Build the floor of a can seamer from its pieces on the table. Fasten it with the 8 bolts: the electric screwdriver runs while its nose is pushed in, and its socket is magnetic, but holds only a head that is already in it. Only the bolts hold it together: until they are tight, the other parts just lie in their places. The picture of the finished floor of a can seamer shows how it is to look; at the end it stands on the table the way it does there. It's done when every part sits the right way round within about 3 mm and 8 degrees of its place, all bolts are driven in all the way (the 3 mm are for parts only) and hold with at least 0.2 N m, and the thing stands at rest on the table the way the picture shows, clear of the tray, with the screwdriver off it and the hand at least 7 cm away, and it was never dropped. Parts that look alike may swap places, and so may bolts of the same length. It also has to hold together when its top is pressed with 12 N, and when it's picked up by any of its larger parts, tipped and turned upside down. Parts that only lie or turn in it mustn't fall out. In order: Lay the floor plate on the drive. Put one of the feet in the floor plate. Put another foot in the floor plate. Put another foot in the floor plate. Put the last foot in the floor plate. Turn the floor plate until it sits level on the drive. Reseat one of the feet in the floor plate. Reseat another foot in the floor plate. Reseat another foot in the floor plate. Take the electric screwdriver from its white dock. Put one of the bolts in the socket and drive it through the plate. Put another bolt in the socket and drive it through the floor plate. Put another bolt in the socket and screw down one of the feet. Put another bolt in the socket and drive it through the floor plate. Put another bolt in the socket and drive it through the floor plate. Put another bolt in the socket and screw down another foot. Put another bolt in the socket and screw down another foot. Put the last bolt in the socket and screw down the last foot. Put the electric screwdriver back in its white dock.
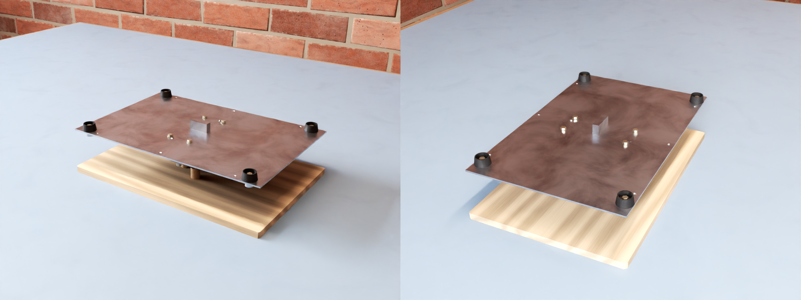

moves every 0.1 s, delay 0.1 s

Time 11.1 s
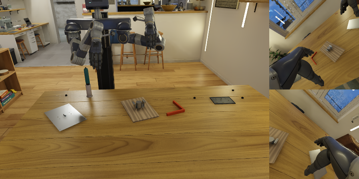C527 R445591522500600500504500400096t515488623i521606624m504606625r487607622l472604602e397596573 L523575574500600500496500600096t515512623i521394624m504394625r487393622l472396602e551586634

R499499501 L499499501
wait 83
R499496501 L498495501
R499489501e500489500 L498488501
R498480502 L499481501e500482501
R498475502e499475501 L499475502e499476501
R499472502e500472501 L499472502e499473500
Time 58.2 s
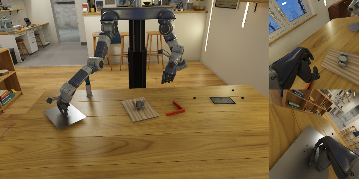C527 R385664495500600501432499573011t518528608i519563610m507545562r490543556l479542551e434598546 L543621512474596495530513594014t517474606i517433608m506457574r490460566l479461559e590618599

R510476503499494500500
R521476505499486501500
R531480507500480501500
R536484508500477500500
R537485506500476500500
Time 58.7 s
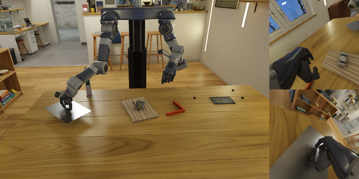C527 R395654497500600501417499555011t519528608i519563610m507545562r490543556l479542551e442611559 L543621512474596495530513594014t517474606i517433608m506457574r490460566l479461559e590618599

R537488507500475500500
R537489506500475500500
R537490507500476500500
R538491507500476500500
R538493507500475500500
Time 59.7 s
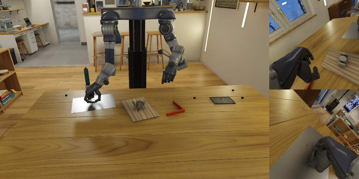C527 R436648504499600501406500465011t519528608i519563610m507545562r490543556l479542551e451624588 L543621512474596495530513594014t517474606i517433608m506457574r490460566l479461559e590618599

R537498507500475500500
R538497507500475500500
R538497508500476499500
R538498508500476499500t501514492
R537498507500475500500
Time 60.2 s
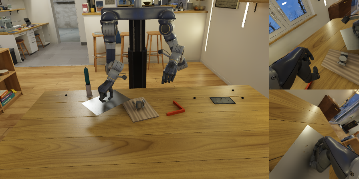C527 R457648507499600501433500426010t517529608i519563610m507545562r490543556l479542551e452625598 L543621512474596495530513594014t517474606i517433608m506457574r490460566l479461559e590618599

R537497507499475500500i502485490
R537497507500476499500
R537498507500476499500
R538498507500475500500
R538498507500475500500
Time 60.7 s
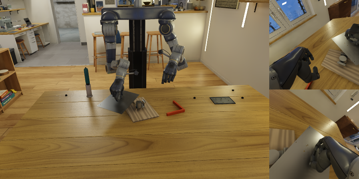C527 R477648511499600500473500404011t519528608i517563610m507545562r490543556l479542551e452625602 L543621512474596495530513594014t517474606i517433608m506457574r490460566l479461559e590618599

R537498507500475499500
R536498508500476499500
R535498507500477500500
R532498506500479500500t499514492
R526499505500483499500
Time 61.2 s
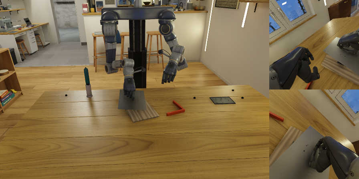C527 R498649514499600500519500402011t519528608i517563610m507545562r490543556l479542551e452625600 L543621512474596495530513594014t517474606i517433608m506457574r490460566l479461559e590618599

R520502505500487499500
R511504503499493499500
R503505502
R500504501500500500500
R499503501
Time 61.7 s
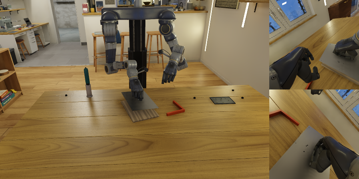C527 R505652515499600499534500406011t518528608i517563610m507545562r490543556l479542551e452625600 L543621512474596495530513594014t517474606i517433608m506457574r490460566l479461559e590618599

R499502501
R499502501
R499502501
R499502501
hold
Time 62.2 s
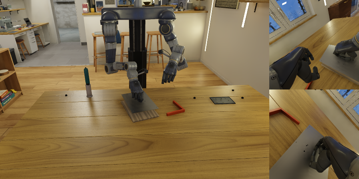C527 R505654515499600499534500406011t518528608i518563609m507545562r490543556l479542551e452625601 L543621512474596495530513594014t517474606i517433608m506457574r490460566l479461559e590618599

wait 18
Rt499514493
hold
hold
hold
hold
hold
hold
hold
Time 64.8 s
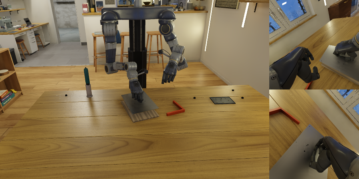C527 R505654515499600500534500406011t517529608i518563609m507545562r490543556l479542551e452625601 L543621512474596495530513594014t517474606i517433608m506457574r490460566l479461559e590618599

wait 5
Rt499514492
R500499502500499500500
R500499502500497500500
R500499502500496500500
R499498502500496500500
R499498502500497500500
R499499503499497500500
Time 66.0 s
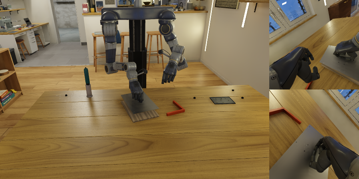C527 R505654515499600500539501408011t518529608i517563609m507545562r490543556l479542551e452625601 L543621512474596495530513594014t517474606i517433608m506457574r490460566l479461559e590618599

hold
R500499503500498499500
hold
R500499501500502500500
R500500501500504500500
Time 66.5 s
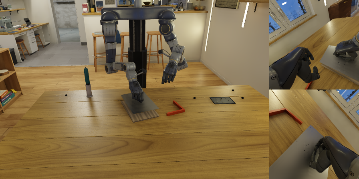C527 R505654516500600499541500409010t518529607i517564609m507545562r490543556l479542551e452625602 L543621512474596495530513594014t517474606i517433608m506457574r490460566l479461559e590618599

hold
Rt499513493
Ri503484490
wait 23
R500501501t499507497i502491496
Rt499500500i500499500
Rt500498500i500502500
Rt500497500i500503500
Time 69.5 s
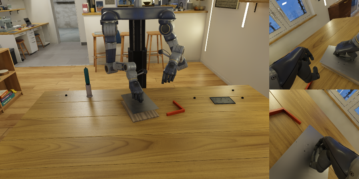C527 R505655516500600500538500407011t517528607i517564609m507545562r490543556l479542551e452625602 L543621512474596495530513594014t517474606i517433608m506457574r490460566l479461559e590618599

Rt500495500i499504500
Rt500493500i499509499m500499503r500499502l500499501
Rm500499506r501497503l500498504
Rt500497499r500498506l500499503
Rm500500506r500499504l500499505
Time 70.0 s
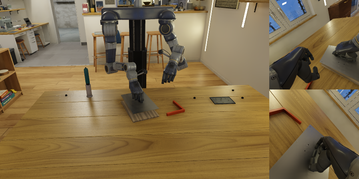C527 R505655516500600500538500408023t517521607i516574608m507544567r490540559l479540554e452625602 L543621512474596495530513594014t517474606i517433608m506457574r490460566l479461559e590618598

Ri500500499m500500506r500499506l500499505
Rr500500505
Rm500500503
R499495501l500500501
R497485501
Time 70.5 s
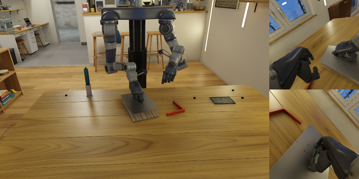C527 R505654516500600500538500408023t517521606i517573607m507544574r490540566l479539559e452625602 L543621512474596495530513594014t517474606i517433608m506457574r490460566l479461559e590618598

R494479501
R490480502
R491487502
R495494501
hold
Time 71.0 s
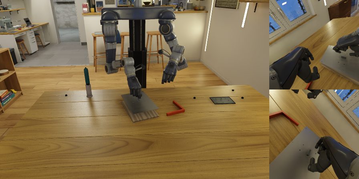C527 R501646516500600499538500408023t517521606i517573607m507544574r490540566l479539559e452625601 L543621512474596495530513594014t517474606i517433608m506457574r490460566l479461559e590618598

hold
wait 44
L500498500499500500500
L501495497498498501500
L502492494497497502500e495502499
L503490491496496503500e489504499
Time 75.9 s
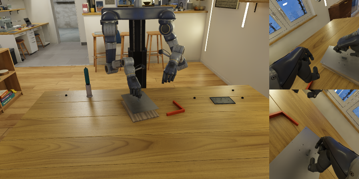C527 R501646516500600500538500408023t517521606i517573607m507544574r490540566l479539559e452625600 L544619511473596493528515595014t517474606i517433608m506457574r490460566l479461559e590618598

L504489489495494504500e485506499
L507489489495492505500e482507500
L510488489494490505500e479508502
L513489489494489505500e476508503
L517493490495488505500e474507504
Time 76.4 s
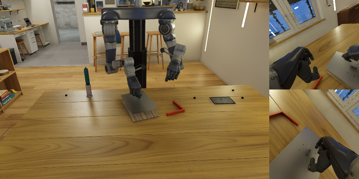C527 R501646516500600500538500408023t517521606i517573607m507544574r490540566l479539559e452625600 L548613504467592479513526596014t517474606i517433608m506457574r490460566l479461559e579622599

L522497493496486505500e472506507
L526502497498485505500e471506510
L529508501499484505500
L531515506501484503500e472503515
L534521512503483502500
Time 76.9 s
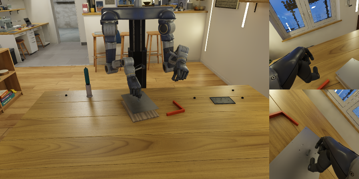C527 R501646516500600500538500408023t517521606i517573607m507544574r490540566l479539559e452625600 L561615501466588466484530594014t517474606i517433608m506457574r490460566l479461559e564625605

L535527518505483501500
L537530524507483499500
L537533530508484498500e479497522
L537534536509485497500
L538536543511486495500e486495526
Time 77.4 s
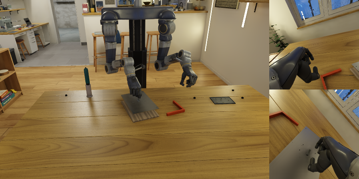C527 R501646516500600500538500408023t517521606i517573607m507544574r490540566l479539559e452625600 L581630512476591467457520588014t517474606i517433608m506457574r490460566l479461559e551623616

L537533545512487494500
L533528544511489493500e492494522
L531523544511490493500e495493522
L528518542510491493500
L526514538509492493500e497494516
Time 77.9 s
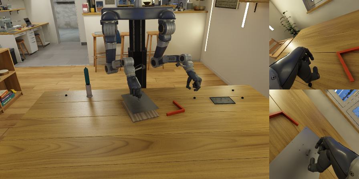C527 R501646516500600500538500408023t517521606i517573607m507544574r490540566l479539559e452625600 L601647536493598483440509579014t517474606i517433608m506457574r490460566l479461559e546620628

L522511533508494494500
L517507527507496495500e501496512
L513504521505497496500
L508502514503498497500
L504501507
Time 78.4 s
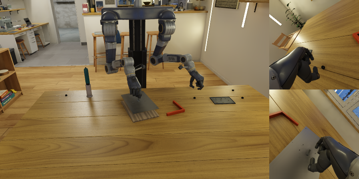C527 R501646516500600500538500408023t517521606i517573607m507544574r490540566l479539559e452625600 L611651552503600495433506574014t517474606i517433608m506457574r490460566l479461559e545618633

hold
L499499501
hold
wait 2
L499501501
L499511501
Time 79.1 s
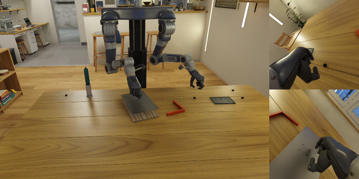C527 R501646516500600500538500408023t517521606i517573607m507544574r490540566l479539559e452625600 L612652553504600496433505574014t517474606i517433608m506457574r490460566l479461559e545618634

L499520501501500499500
L499522501
L500519502500500500500
L500511502
hold
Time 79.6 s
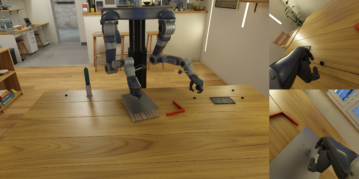C527 R501646516500600500538500408023t517521606i517573607m507544574r490540566l479539559e452625600 L612661553504600497433505574014t517474606i517433608m506457574r490460566l479461559e545617635

hold
hold
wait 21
L501500500
L513500498
L526500495
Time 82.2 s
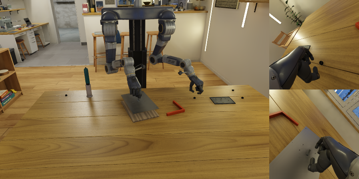C527 R501646516500600500538500408023t517521606i517573607m507544574r490540566l479539559e452625600 L614662553504600497433505574014t517474606i517433608m506457574r490460566l479461559e546618633

R500500501 L538500493
L543499492
L537499493
L526499496
L513499499
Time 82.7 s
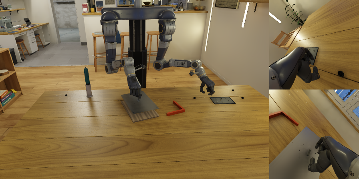C527 R502646516500600500538500408023t517521606i517573607m507544574r490540566l479539559e452625600 L633662548504600497433505574014t517474606i517433608m506457574r490460566l479461559e552624614

L504498501
hold
L499499501499500500500
hold
hold
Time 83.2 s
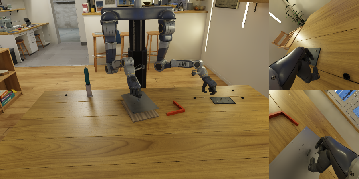C527 R502646516500600500538500408023t517521606i517573607m507544574r490540566l479539559e452625600 L634662548504600496433505574014t517474606i517433608m506457574r490460566l479461559e553624613

hold
hold
hold
hold
L500499500
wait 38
L499499501
L490501502
L478504502
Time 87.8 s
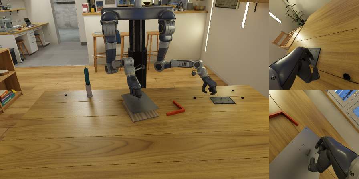C527 R502646516500600500538500408023t517521606i517573607m507544574r490540566l479539559e452625600 L634662548504600496433505574014t517474606i517433608m506457574r490460566l479461559e552624614

L467507503
L459509502500500499500
L459510502
L463510502
L475511501
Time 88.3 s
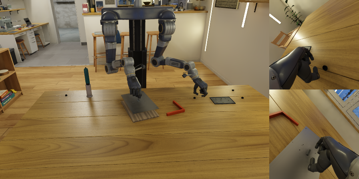C527 R501646516500600500538500408023t517521606i517573607m507544574r490540566l479539559e452625600 L615666549505600496433506574014t517474606i517433608m506457574r490460566l479461559e547618633

L489511501
L497508501
hold
hold
hold
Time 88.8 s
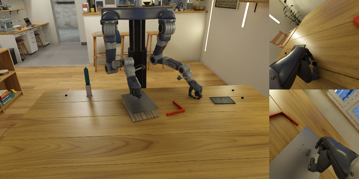C527 R501646516500600500538500408023t517521606i517573607m507544574r490540566l479539559e452625600 L610670549505600496433506574014t517474606i517433608m506457574r490460566l479461559e546617635

hold
hold
hold
L500501501
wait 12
Lt501499501i500501500
Lt501495500i501505499
Li501505500
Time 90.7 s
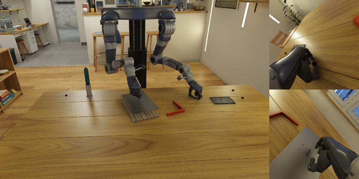C527 R501646516500600500538500408023t517521606i517573607m507544574r490540566l479539559e452625600 L610670549504600496433506574012t517473607i517434608m506457574r490460566l479461559e546617635

Lt500496500i500505500
Lt500498500i500505500
Li500505500
Lt500498500i501505500
Lt500497500i500501500
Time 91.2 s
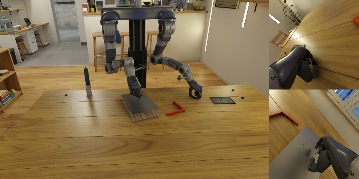C527 R501646516500600500538500408023t517521606i517573607m507544574r490540566l479539559e452625600 L610670549504600496433506574005t518469606i518441608m506457574r490460566l479461559e546617635

Lt500499499i500502498m500500499
Lm500500497r500500498l500500498
Lt500498499i501504499r500500497
Lm500500497l501500497
Lm500500497r500500497
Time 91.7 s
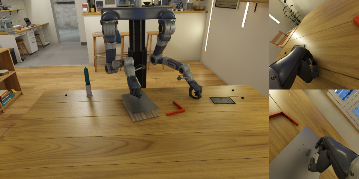C527 R501646516500600500538500408023t517521606i517573607m507544574r490540566l479539559e452625600 L610670549505600496433506574004t518468607i518441608m506457571r490460563l479461557e546617635

Lr500499498l500499498
hold
L499498501m500500499
L499494501r500500499
L500490501
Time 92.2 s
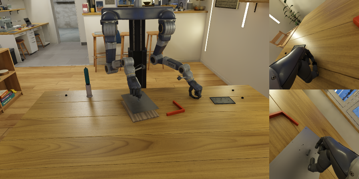C527 R501646516500600500538500408023t517521606i517573607m507544574r490540566l479539559e452625600 L610669549504600496433506574004t518468607i519441609m506457569r490459561l479460555e546617635

L500487501i500503498
L500489501
hold
hold
hold
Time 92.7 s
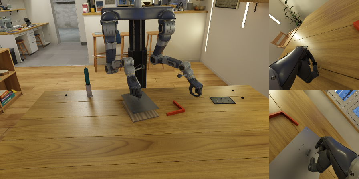C527 R501646516500600500538500408023t517521606i517573607m507544574r490540566l479539559e452625600 L610666550504600496433506574004t518468607i518441608m506457569r490459560l479460555e546617635

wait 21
R495499501500501500500t500505500i500495500 L496498498500501500500
R483498502500504500500 L487495492500505500500
R469497503500508500500 L476492484500509500500
R458495503500510500500t500502500i500498500 L467491479500511500500
R451495504500512500500t500499500i500498500 L462490474500513500500
